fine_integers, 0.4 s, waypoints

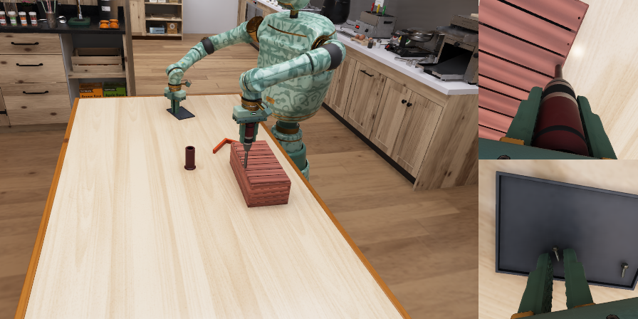R 462 -397 776, 0 0 -100, -36 93 0, 13. L 586 360 985, 0 0 -100, 97 -26 0, 33. Base. Camera 1341 1231 1575, -55 -66 -51, -79 60 7
46187,-39726,77595,5735,-30881,3,1303,58638,36028,98450,24909,19128,41,3348,0,0,0

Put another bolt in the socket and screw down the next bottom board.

46223,-39642,77623,5736,-30867,17,703,58654,36093,98046,24904,19099,48,0,-1,-6,0
